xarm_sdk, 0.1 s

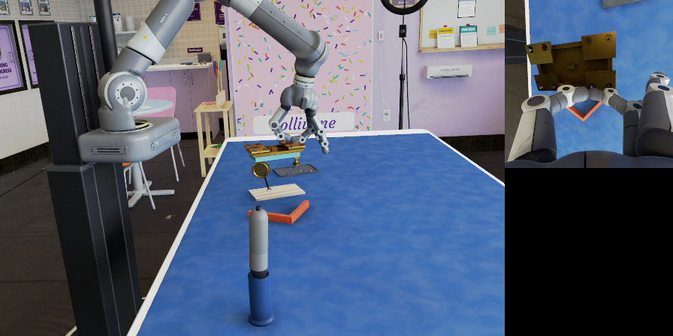R 518 149 174, -26 5 -97, 91 36 -22, 0, tips 0 -12 158, 30 110 169, 0 8 160, -30 106 171. Base. Camera 780 -1210 504, -26 92 -28, 96 26 -6
arm.set_servo_cartesian([517.8, 149.2, 174.4, -167.2, -8.1, 109.9])
arm.set_gripper_position(0)
arm.move_thumb(0.0, -12.0, 158.1)
arm.move_index(30.3, 110.4, 168.6)
arm.move_middle(0.0, 8.5, 160.4)
arm.move_ring(-30.3, 105.6, 170.9)
base.move(0.0, 0.0, 0.0)

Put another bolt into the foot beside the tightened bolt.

arm.set_servo_cartesian([517.4, 149.9, 172.9, -167.3, -8.1, 110.0])
arm.move_thumb(0.0, -8.2, 155.5)
arm.move_index(30.3, 114.2, 165.6)
arm.move_middle(0.0, 5.4, 159.3)
arm.move_ring(-30.3, 105.5, 170.9)
